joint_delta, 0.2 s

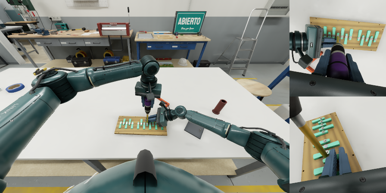R joints 46 35 -73 82 113 -35 109, 487 -19 33, 14 85 -51, 99 -16 0, 7. L joints 85 11 -84 85 84 -94 64, 462 -15 195, 2 0 -100, 17 98 1, 32. Torso joints 389. Base. Head 0 42. Camera 113 0 564, 74 0 -67, 0 -100 0

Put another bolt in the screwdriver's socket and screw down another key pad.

R500500499499500500500501 L498501499499498501498468 B500500500
